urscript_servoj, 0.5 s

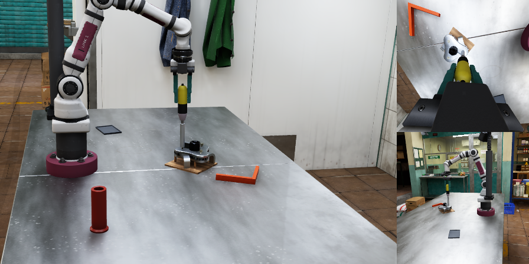R joints -1 15 100 -21 74 85, 380 7 998, 3 1 -100, -96 26 -3, 33. Camera -17 -1705 1391, 25 93 -28, 97 -25 4
servoj([-0.0173, 0.2570, 1.7529, -0.3581, 1.2938, 1.4880])
rq_move(150)

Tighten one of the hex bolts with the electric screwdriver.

servoj([-0.0093, 0.2963, 1.7001, -0.3688, 1.3440, 1.4600])
rq_move(255)
